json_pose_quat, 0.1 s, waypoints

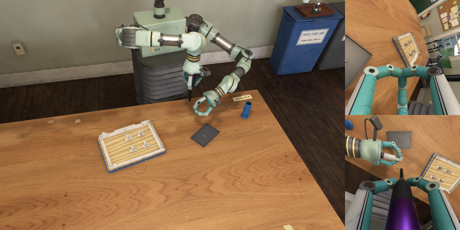R 503 11 308, 1 -2 -100, -6 -100 2, 24, tips 0 -22 144, 17 8 144, -17 9 144. L 535 30 141, 16 -89 -43, 12 -42 90, 0, tips 0 8 132, 7 -4 132, -6 -4 131. Base. Camera 1419 -430 1165, -64 24 -73, 34 94 2
{"right": {"position": [0.503, 0.011, 0.308], "rotation": [0.010, 0.999, -0.030, 0.007], "gripper": 0.024, "thumb": [0.000, -0.022, 0.144], "index": [0.017, 0.008, 0.144], "middle": [-0.017, 0.009, 0.144]}, "left": {"position": [0.535, 0.030, 0.141], "rotation": [0.532, 0.841, 0.093, 0.038], "gripper": 0.000, "thumb": [0.000, 0.008, 0.132], "index": [0.007, -0.004, 0.132], "middle": [-0.006, -0.004, 0.131]}, "base": [0.000, 0.000, 0.000]}

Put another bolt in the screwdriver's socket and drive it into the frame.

{"right": {"position": [0.503, 0.010, 0.300], "rotation": [0.007, 1.000, -0.030, 0.008], "gripper": 0.009, "thumb": [0.002, 0.004, 0.128], "index": [-0.015, -0.013, 0.116], "middle": [0.005, -0.005, 0.129]}, "left": {"position": [0.518, 0.017, 0.149], "rotation": [0.582, 0.755, -0.183, 0.241], "thumb": [0.000, 0.006, 0.131], "index": [0.004, -0.002, 0.129], "middle": [-0.005, -0.003, 0.129]}, "base": [0.000, 0.000, 0.001]}
